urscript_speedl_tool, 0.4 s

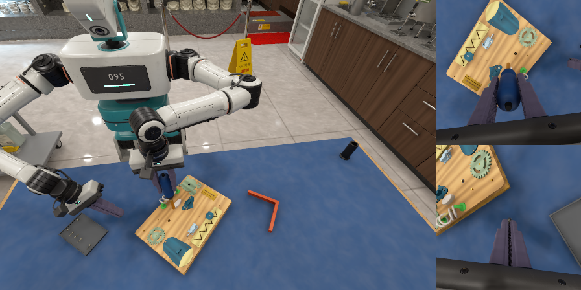R -352 718 308, 54 84 1, -80 51 -32, 2. L -146 542 317, 0 100 -1, -98 0 -20, 32. Base. Camera 768, 2 73 68, 100 -2 0

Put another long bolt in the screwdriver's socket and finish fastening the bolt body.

speedl(in_tool([-0.038, -0.085, 0.020, 0.53, 0.25, -0.80]), a=5) # right
rq_move(255) # right
speedl(in_tool([-0.169, 0.104, -0.067, 0.00, 0.00, 0.05]), a=5) # left
rq_move(210) # left
set_base([0.000, 0.000, 0.000])
